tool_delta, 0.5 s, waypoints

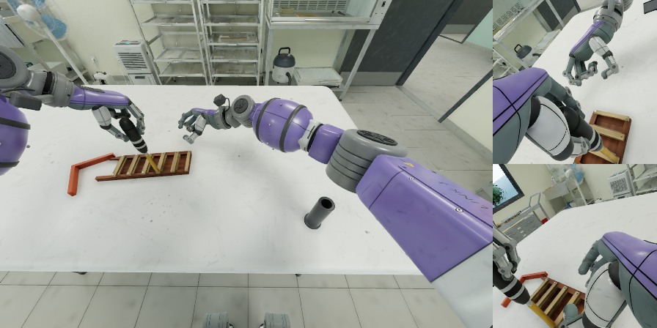R -205 334 401, -77 49 -42, -48 0 88, 29, tips 16 16 107, 16 77 108, 6 44 74, -10 40 66. L -305 284 349, 6 100 1, -63 4 -78, 22, tips 15 -25 125, 24 -62 125, 6 -61 126, -10 -43 56. Base. Head 0 50. Camera 1235, 0 77 64, 100 0 0

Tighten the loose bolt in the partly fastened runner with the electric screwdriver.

R500500500i500500500m500501499r500500499 L500500500501501500486t502478494i499509497m500511495r500500500 B500500500
